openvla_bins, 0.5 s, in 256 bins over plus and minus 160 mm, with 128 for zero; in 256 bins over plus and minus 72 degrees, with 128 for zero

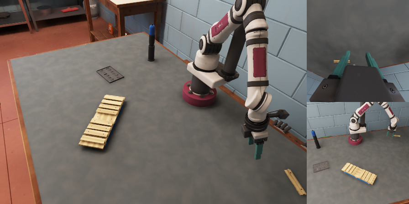R 358 167 745, 27 70 66, -4 -68 74, 50. Camera 685, 4 -75 -66

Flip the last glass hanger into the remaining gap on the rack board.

212 161 108 128 130 120 161
